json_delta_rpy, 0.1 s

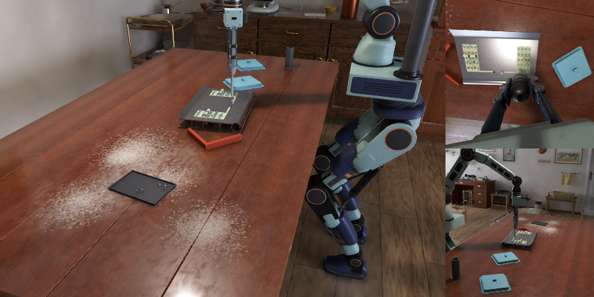R 518 153 179, 0 0 -100, 39 -92 0, 36. Base. Camera 100 1425 554, 29 -82 -49, -94 -34 0

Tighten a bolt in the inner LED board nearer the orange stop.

{"arm": {"grip": 0.00}}
